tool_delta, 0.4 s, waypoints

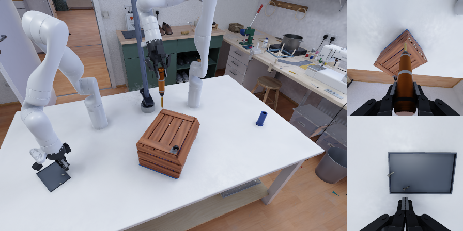R -499 759 504, 0 100 0, -79 0 62, 0. L -49 407 802, 23 88 -42, 88 0 48, 31. Camera 807, 2 64 77, 100 -3 0

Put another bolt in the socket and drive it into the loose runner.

R501499510 L500500499500500500470
